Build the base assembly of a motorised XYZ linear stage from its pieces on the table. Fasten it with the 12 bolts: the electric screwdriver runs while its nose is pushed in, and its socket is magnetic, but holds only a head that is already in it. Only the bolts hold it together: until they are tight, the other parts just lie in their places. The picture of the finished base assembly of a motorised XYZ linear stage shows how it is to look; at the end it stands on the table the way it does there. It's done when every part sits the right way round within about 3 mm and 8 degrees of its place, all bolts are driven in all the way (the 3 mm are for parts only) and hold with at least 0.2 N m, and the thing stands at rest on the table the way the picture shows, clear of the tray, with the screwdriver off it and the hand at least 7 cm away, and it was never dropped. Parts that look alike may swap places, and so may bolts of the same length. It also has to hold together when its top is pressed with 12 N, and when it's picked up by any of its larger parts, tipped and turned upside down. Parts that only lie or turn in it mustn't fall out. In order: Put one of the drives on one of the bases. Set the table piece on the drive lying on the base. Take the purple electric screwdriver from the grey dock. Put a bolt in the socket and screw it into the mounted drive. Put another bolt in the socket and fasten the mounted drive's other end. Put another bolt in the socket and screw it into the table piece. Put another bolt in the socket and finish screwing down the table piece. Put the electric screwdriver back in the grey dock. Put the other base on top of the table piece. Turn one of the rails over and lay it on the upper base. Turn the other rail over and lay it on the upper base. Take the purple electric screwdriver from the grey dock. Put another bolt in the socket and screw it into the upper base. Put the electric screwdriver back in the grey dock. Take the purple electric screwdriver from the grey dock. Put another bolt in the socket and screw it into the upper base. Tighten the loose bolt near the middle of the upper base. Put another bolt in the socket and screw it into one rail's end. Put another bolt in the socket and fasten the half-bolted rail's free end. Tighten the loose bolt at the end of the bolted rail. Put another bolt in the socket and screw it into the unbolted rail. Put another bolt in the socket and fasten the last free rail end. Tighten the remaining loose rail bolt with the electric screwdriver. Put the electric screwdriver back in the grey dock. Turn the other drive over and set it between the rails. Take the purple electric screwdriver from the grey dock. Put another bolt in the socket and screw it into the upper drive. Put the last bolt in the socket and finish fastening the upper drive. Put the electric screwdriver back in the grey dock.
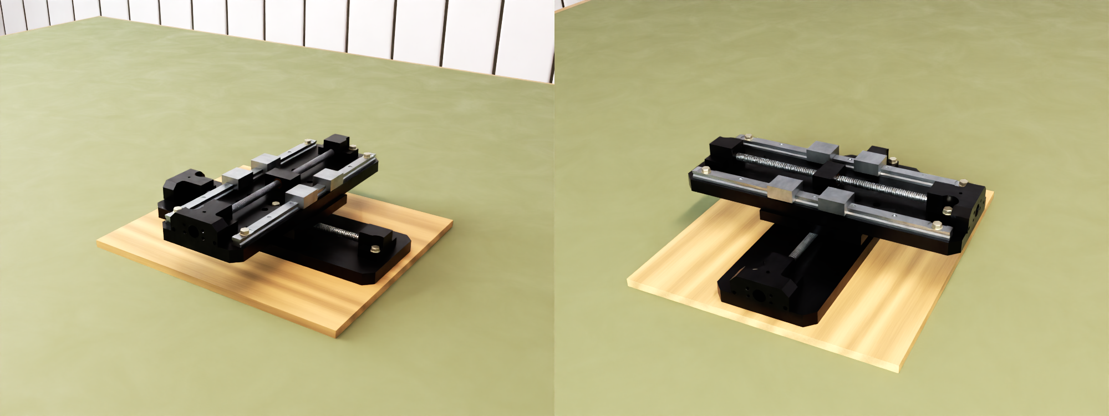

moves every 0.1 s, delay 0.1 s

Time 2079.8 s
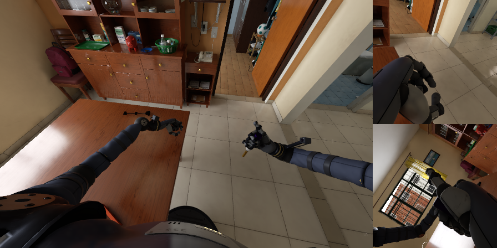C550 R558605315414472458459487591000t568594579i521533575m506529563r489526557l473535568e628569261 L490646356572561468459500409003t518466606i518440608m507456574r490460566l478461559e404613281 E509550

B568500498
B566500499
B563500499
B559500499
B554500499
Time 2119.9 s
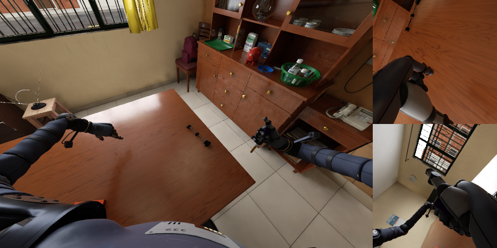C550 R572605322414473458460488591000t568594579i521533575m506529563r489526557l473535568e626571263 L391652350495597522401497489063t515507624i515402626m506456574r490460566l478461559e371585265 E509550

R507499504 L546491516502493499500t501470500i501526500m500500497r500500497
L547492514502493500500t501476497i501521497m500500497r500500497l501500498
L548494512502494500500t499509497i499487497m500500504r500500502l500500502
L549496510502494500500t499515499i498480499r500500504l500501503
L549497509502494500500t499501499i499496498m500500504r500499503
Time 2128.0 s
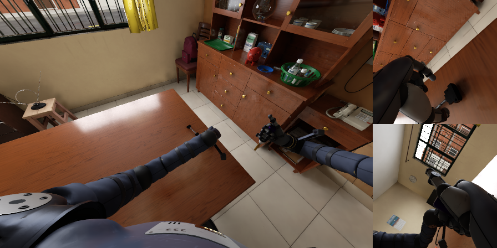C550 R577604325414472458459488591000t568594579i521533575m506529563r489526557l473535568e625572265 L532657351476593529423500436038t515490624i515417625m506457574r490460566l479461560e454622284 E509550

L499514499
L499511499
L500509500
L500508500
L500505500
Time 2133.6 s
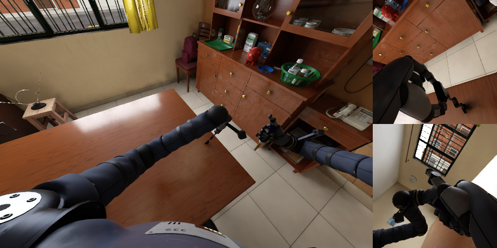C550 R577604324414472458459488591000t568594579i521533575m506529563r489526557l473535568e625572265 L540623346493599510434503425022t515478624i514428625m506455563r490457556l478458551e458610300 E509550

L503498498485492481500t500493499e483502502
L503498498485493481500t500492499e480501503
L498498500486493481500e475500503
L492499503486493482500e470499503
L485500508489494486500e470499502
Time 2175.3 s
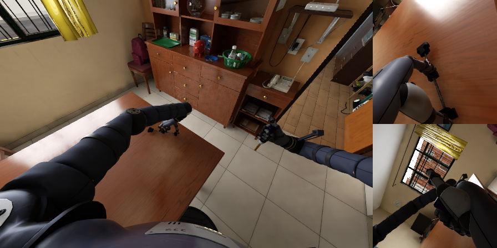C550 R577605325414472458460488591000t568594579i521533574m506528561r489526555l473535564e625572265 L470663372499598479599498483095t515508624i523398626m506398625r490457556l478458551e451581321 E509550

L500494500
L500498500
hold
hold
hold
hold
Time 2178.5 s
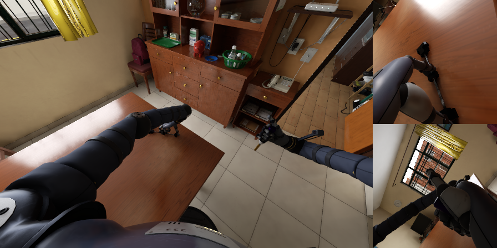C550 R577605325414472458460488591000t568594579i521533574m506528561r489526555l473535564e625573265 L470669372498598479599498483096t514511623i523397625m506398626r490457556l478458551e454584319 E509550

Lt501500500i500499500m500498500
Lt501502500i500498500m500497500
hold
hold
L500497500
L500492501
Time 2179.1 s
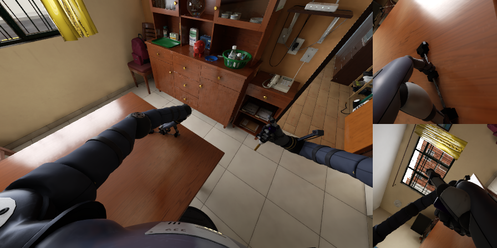C550 R577605325414472458460488591000t568594579i521533574m506528561r489526555l473535564e625572265 L470669372498598479599498483096t515513622i523395624m506394626r490457556l478458551e454584319 E509550

L499485502r500501502l500501501
L499478501r500503503l501503503
L499476500r500502506l500501504
L499479499i501499500m501500499r500501504l500501503
L499484500t500499500l500501505
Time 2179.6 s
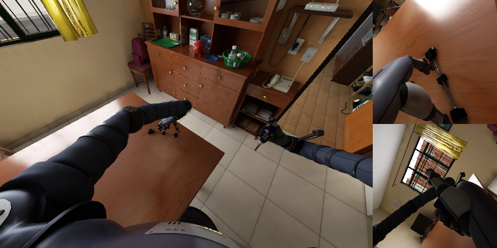C550 R577605325414472458460488591000t568594579i521533574m506528561r489526555l473535564e625572265 L470659373498598479599498483096t515513622i523395624m506394626r490460560l478460554e449580321 E509550

L500490500t500499501r500500502
L500495500r500500502l501500504
Lr500500502
Lr500500502l500500501
Lr500500502
Lr500500502
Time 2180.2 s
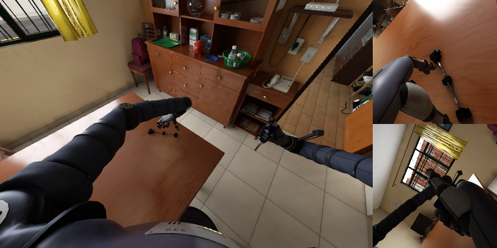C550 R577605325414472458460488591000t568594579i521533574m506528561r489526555l473535564e625573265 L470656373498598479599498483096t515512623i524394624m506394625r490460564l479461559e446577322 E509550

hold
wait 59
L500509498e504502499
L501523496
L501526496
L500520498
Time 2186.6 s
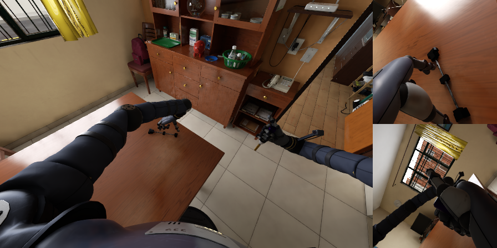C550 R577605325414472458460488591000t568594579i521533574m506528561r489526555l473535564e625573265 L470659372498598479599498483096t515512623i524394624m506394625r490460566l478461559e448579322 E509550

L500514500
L500512499
L500510500
L500509500
L499506500
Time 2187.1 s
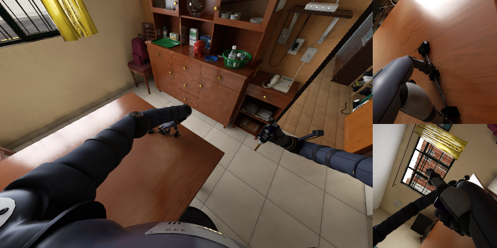C550 R577605325414472458460488591000t568594579i521533574m506528561r489526555l473535564e625573265 L470669372499598479599498483096t515512623i524394624m506394625r490460566l478461559e454584319 E509550

hold
Li499501500
hold
Lm500499501
L500502499
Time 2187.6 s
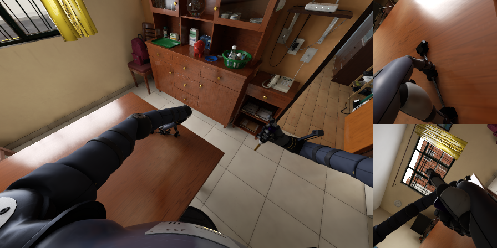C550 R577605325414472458460488591000t568594579i521533574m506528561r489526555l473535564e625573265 L470670372498598479599499483096t515513623i524394624m506394625r490460566l478461559e455585319 E509550

hold
Li499502501
hold
hold
Lm501499500
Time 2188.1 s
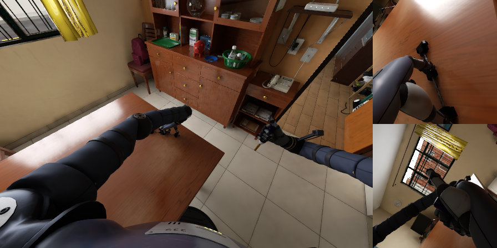C550 R577605325414472458460488591000t568594579i521533574m506528561r489526555l473535564e625573265 L470670372497598480599499483096t515513623i524393624m506394625r490460566l478461559e455585319 E509550

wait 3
Li499502501
hold
Li499503501
Lt500497501
Lt500494502i500503501m500501500
Lt500487504i500506502m500506501r500500498l501500498
Lt500481504i499510503m500510501r500500497
Lt500481504l501500497
Rl500500498 Lt501471504i499516504m500513501r500500497
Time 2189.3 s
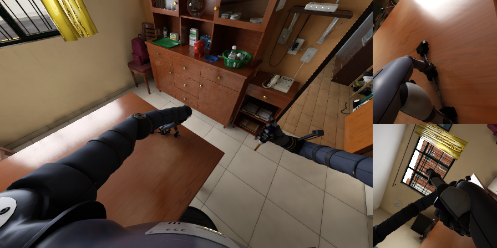C550 R577605325414472458460488591000t568594579i521533574m506528562r489526555l473535565e625573265 L470670372497598480599499483096t515510624i524395624m506395626r490460565l479461558e455585319 E509550

Lt501467503i499518504m500515500r500500497l500500497
Lt501465503i499520504m500516500
Lr500500497l500500498
Lm501516500l500499498
Lr500499497l500499498
Ll500499498
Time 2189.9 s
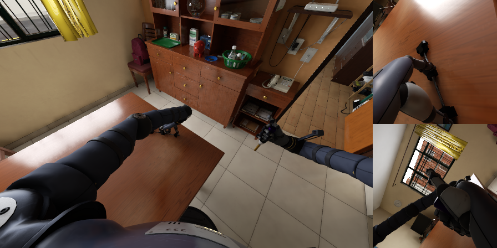C550 R577605325414472458460488591000t568594579i521533574m506528562r489526556l473535564e625573265 L470670372498598480599499483096t515508624i524396625m506397626r490460560l479461554e455585319 E509550

hold
Lr500499499l500499499
hold
Ll500499499
Li498520504r499499499
L499502500
L499498500r500499499
L499492500
L500484500m500517501
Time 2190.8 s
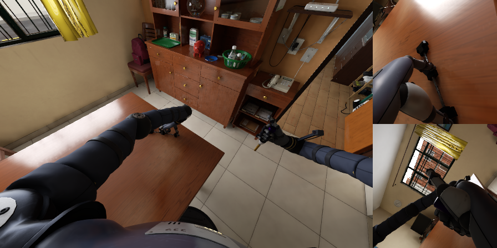C550 R577605325414472458460488591000t568594579i521533574m506528562r489526556l473535564e625573265 L470669372498598479599498483096t515508624i524396625m506397626r490457556l478458551e454585319 E509550

L500480500i498519504
L500483500t501467503
L500489500
hold
hold
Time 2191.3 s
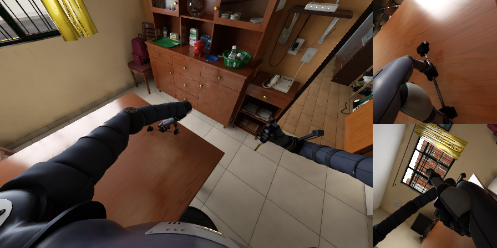C550 R577605325414472458460488591000t568594579i521533574m506528562r489526556l473535564e625573265 L470662372499598479599498483096t515508624i524396625m506397626r490457556l479459551e449581321 E509550

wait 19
Lt501468503
hold
hold
hold
hold
hold
hold
hold
hold
hold
hold
hold
Li498519504
hold
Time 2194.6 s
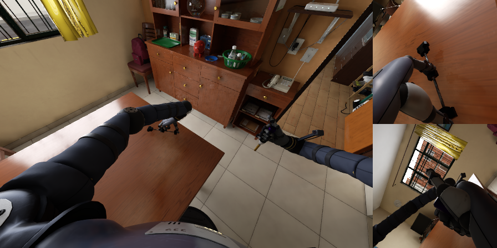C550 R577605325414472458460488591000t568594579i521533574m506528562r489526556l473535564e625573265 L470662372499598479599498483096t515508624i524396625m506397626r490457556l479459551e449581321 E509550

hold
hold
hold
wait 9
L495492501
L486477504e480483507
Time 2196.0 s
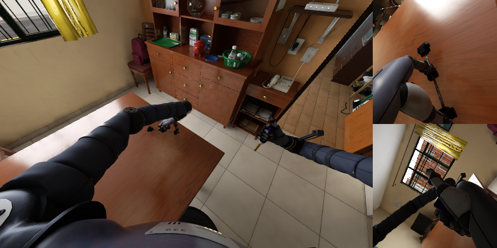C550 R577605325414472458460488591000t568594579i521533574m506528562r489526556l473535564e625573265 L470662372499598479599498483096t515508624i523397625m506397626r490457556l479459551e449581321 E509550

L476466507
L468466508
L462471506
L459477501
L458484492e456485495
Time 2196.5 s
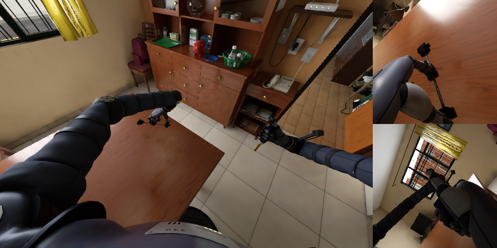C550 R577605325414472458460488591000t568594579i521533574m506528562r489526556l473535564e625573265 L457647375499598479599498483096t515508624i523397625m506397626r490457556l479459551e433571324 E509550

L458492482
L462497473t500469503
L468499465
L474501460m500517500
L479503457e464496481
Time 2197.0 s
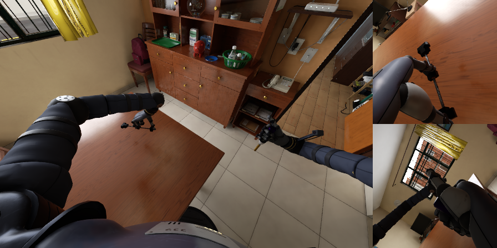C550 R577605325414472458460488591000t568594579i521533574m506528562r489526556l473535564e625573265 L435643362499598480599498483096t514508624i523397625m506398626r490457556l479459551e409566317 E509550

L483505458
L486506461
L490506468
L493504479t501469503i499518503
L496502488
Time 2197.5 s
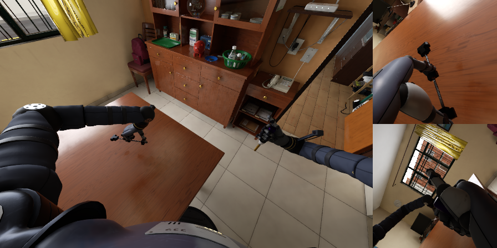C550 R577605325414472458460488591000t568594579i521533574m506528562r489526556l473535564e625573265 L428646342499598480599498483096t514508624i523397625m506398626r490457556l479459551e393566308 E509550

L499500495
hold
hold
hold
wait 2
B499500502
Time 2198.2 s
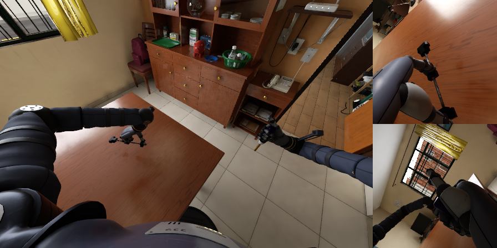C550 R577606325414472458460488591000t568594579i521533574m506528562r489526556l473535564e625573265 L427646340499598479599498483096t514508624i523397625m506398626r490457556l479459551e392566306 E509550

R497499502 L497500498500499500500 B495500508
R492499505500498500500 L491500495500498500500 B489500519
R485498508500496500500 L484499490500497500500e489495492 B482500530
R480498510501495499500 L479499487500496500500 B476499540
R479498510501495499500 L479499486500495500500 B471499549
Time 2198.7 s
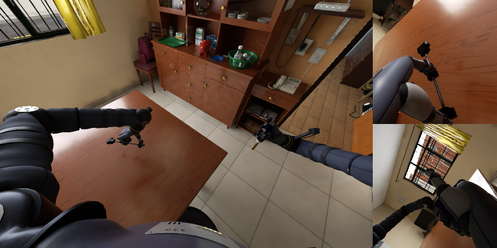C550 R574606327415472456457488590000t568594579i521533574m506528562r489526556l473535564e622573267 L423646338499598479599498486096t514508624i523397625m506398626r490457556l479459551e388565304 E509550

R481498510500496499500 L480499486500495500500 B466498556
R484499509500497500500 L484499489501496500500 B462498562
R485499507500497500500 L485499489501497500500 B459498569
R487499505500497499500 L487499490500497500500 B456497574
R488498506501497499500 L488499491500497500500 B454497579
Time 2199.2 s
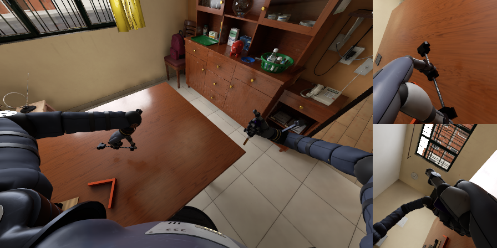C550 R565605332419472449450488586000t568594579i521533574m506528562r489526556l473535564e617576275 L414646332501598479600498493096t514508624i523397625m506398626r490457556l479459551e382563297 E509550

R489498505501498500500 L490499492500498500500 B452496580
R493499502500499500500 L494499495m500517500 B452496580
L498499497500499501500 B453496579
R503500498 L502498500 B455497575
R506500498500501500500 L505499502500501501500 B457497571
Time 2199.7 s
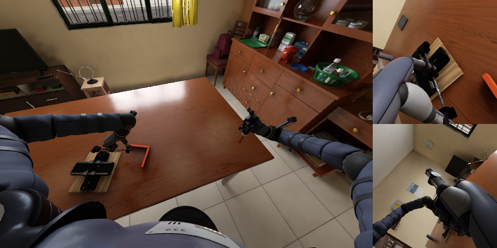C550 R561605335420472446447488584000t568594579i521533574m506528562r489526556l473535564e612576279 L410646330502598479600497497096t514508624i523397625m506398626r490457556l479459551e377563288 E509550

R508500497500502500500 L508499505 B460497567
R509500496e504495496 L509499505500502500500 B464498561
R511500494500502499500 L511499507500502500500 B468498552
R515500492500504499500 L515500510500503500500 B473498544
R517500491501504500500 L517500510500504500500t502469503 B479499535
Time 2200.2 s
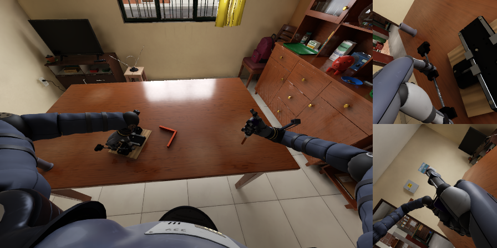C550 R564605333419472448449488585000t568594579i521533574m506528562r489526556l473535564e615575277 L413646332501598479600497495096t514508624i523398625m506398626r490457556l479459551e380564294 E509550

R519500490501504500500 L519499511500504501500 B486499523
R520501489500504500500 L520499513500505501500 B492499514
R519501489500504499500 L520500513500505500500e515500514
R516500490500504499500 L517500511500504500500t501469503
R511500492500503500500 L512500507
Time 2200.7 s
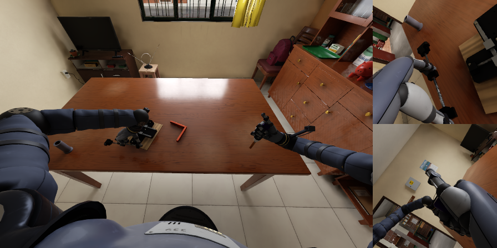C550 R573606327415472455456488589000t568594579i521533574m506528562r489526556l473535564e623574268 L423646338500598479599498486096t515508624i523398625m506398626r490457556l479459551e388565304 E509550

R506500495 L506500503500501500500
L502500500
R500498499 L501500500
R501499499 Lt500470503
L501499500
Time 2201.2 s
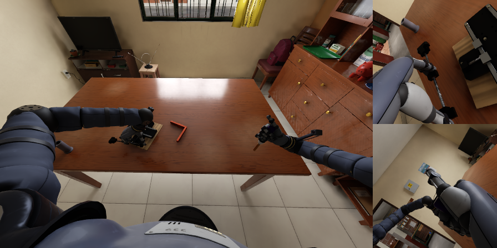C550 R576606325414472457459488590000t568594579i521533574m506528562r489526556l473535564e625573265 L427647340499598479599497484096t515508624i523398625m506398626r490457556l479459551e392566306 E509550

R501500499 L501499500
L501499500500501500500
L499500499500500500500 B500500500
L499500499
Lm500517501
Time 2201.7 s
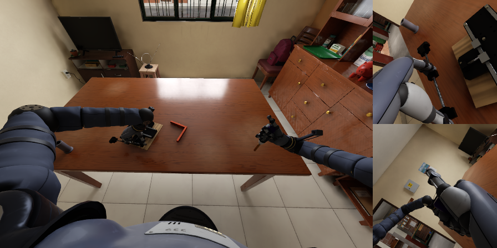C550 R577606325414472457459488590000t568594579i521533574m506528562r489526556l473535564e624573265 L427646340499598479599497484096t515508624i523398625m506398626r490457556l479459551e391566307 E509550

hold
hold
hold
hold
hold
Lm500517500
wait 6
Li500517503
hold
hold
hold
hold
hold
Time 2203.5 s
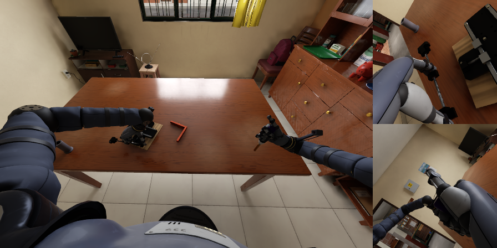C550 R577606325414472457459488590000t568594579i521533574m506528562r489526556l473535564e624573265 L427647340499598479599497484096t515509624i524398625m506398626r490457556l479459551e391566306 E509550

hold
hold
hold
Li498517503
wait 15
Li500517503
hold
hold
hold
hold
hold
hold
hold
Lt501470503
Li498517503
hold
hold
hold
hold
hold
hold
hold
hold
hold
hold
hold
hold
hold
hold
Li500517503
hold
hold
hold
hold
hold
hold
hold
hold
Li498517503
hold
hold
hold
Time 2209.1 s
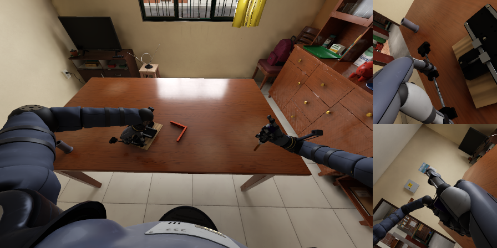C550 R577606325414472457459488590000t568594579i521533574m506528562r489526556l473535564e624573265 L427647340499598479599497484096t515509624i523398625m506398627r490457556l479459551e391566306 E509550

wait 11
Li500517503
hold
hold
hold
hold
hold
hold
hold
hold
Lt502470503i498517503
hold
hold
hold
hold
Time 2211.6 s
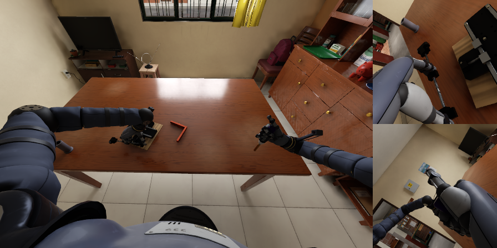C550 R577606325414472457459488590000t568594579i521533574m506528562r489526556l473535564e624573265 L427647340499598479599497484095t516509624i523398625m506398626r490457556l479459551e391566306 E509550

hold
Lt500470503
hold
Li500517503
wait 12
Lt500470503
hold
hold
hold
hold
L501500506501501500500
L505501524503504501500
L509501542504508501500
L512501550505509501500
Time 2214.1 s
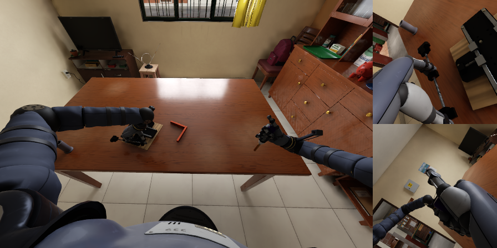C550 R577606325414472457459488590000t568594579i521533574m506528562r489526556l473535564e625573265 L428647344498598481598498482095t515509624i524398625m506398626r490457556l479459551e394566308 E509550

L513502550506509500500e525500516
L513505544506508500500
L510509535505507500500
L505515519
L501516506
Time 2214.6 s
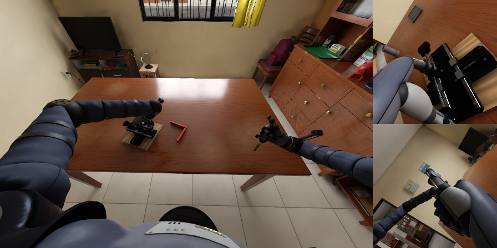C550 R577606325414472457459488590000t568594579i521533574m506528562r489526556l473535564e624573265 L434650369496599489594500467095t515509624i524398625m506398626r490457556l479459551e406568316 E509550

L499511500i498517503
L499503500
hold
hold
hold
hold
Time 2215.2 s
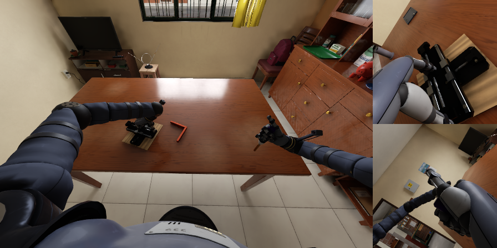C550 R577606325414472457459488590000t568594579i521533574m506528562r489526556l473535564e624573265 L434655370496599490594501466095t515509624i523398625m506398626r490457556l479459551e408571316 E509550

hold
hold
hold
hold
hold
hold
hold
Li500517503
hold
hold
hold
hold
hold
hold
hold
Lt500471503
hold
hold
hold
hold
hold
Li498517503
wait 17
Li500517503
hold
hold
hold
Lt501471503
hold
hold
hold
Li498517503m499517500
hold
